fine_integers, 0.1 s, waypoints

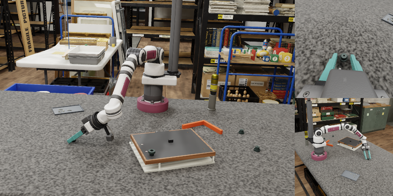R 443 -313 15, -26 -72 -65, -94 34 0, 38. Camera 1596 27 608, -94 -3 -33, -5 100 4
44265,-31296,1549,13537,-19307,6298,3839

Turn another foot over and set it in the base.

44276,-31294,1575,13530,-19452,6294,3089
